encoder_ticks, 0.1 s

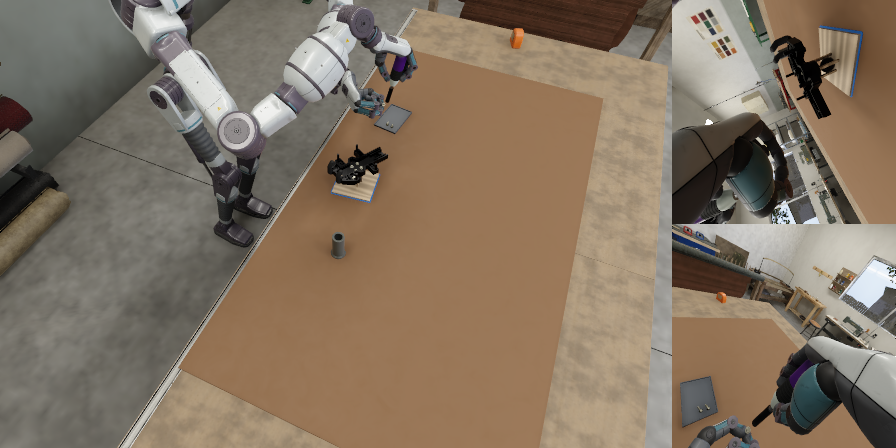R joints 80 25 -53 106 47 -81 33, 731 59 1111, 6 8 -100, 85 52 9, 25, tips 21 37 152, 33 82 154, 9 83 153. L joints 69 46 -83 120 -29 -52 9, 711 62 978, 95 26 -18, -27 96 -4, 0, tips 25 -49 132, 28 -68 134, 9 -55 79. Torso joints 510. Base. Camera 1094 -1167 2033, -25 54 -80, 91 42 0
2962,2337,1440,3258,2588,1123,2420,25,21,37,152,33,82,154,9,83,153,2834,2569,1106,3418,1715,1453,2146,0,25,-49,132,28,-68,134,9,-55,79,510,0,0,2048

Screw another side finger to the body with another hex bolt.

2962,2344,1450,3234,2671,1168,2301,10,22,59,145,31,72,152,8,70,148,2834,2569,1105,3418,1714,1453,2146,0,26,-56,129,30,-60,129,9,-56,79,510,0,0,2048
